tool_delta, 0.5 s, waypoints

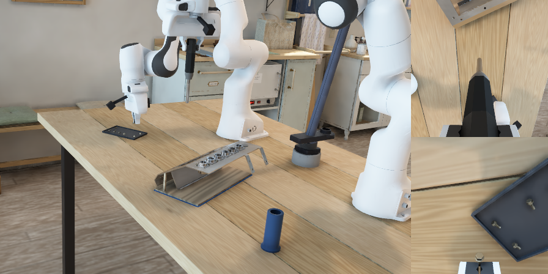R -218 523 1733, 14 98 -13, -38 18 91, 2. L -29 204 1536, 0 100 1, -83 0 -55, 28. Camera 595, 3 31 95, 100 -8 0

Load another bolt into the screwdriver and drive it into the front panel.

R488455487518478603499 L500500499500500500472
